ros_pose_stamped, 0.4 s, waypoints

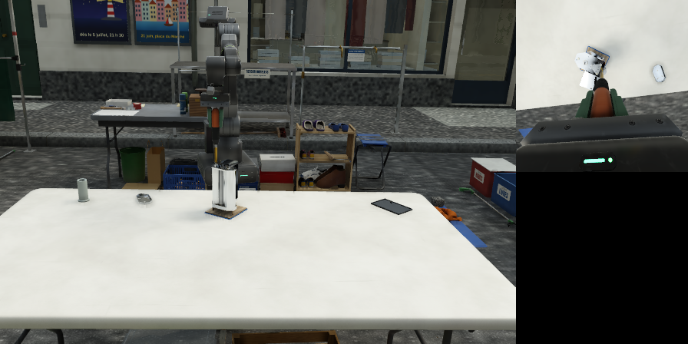R 472 -130 1124, 0 1 -100, -27 -96 -1, 30. Base. Camera 2268 -432 1518, -92 25 -31, 25 97 2
pose: {position: {x: 0.4716, y: -0.1299, z: 1.1236}, orientation: {x: -0.990, y: 0.138, z: 0.000, w: 0.003}}
gripper: {position: 0.0299}
base: {forward: 0.0000, left: 0.0000, turn_left: 0.000}

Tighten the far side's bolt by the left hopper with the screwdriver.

pose: {position: {x: 0.4741, y: -0.1302, z: 1.1231}, orientation: {x: -0.990, y: 0.138, z: 0.003, w: 0.006}}
gripper: {position: 0.0005}
base: {forward: 0.0001, left: 0.0002, turn_left: 0.000}
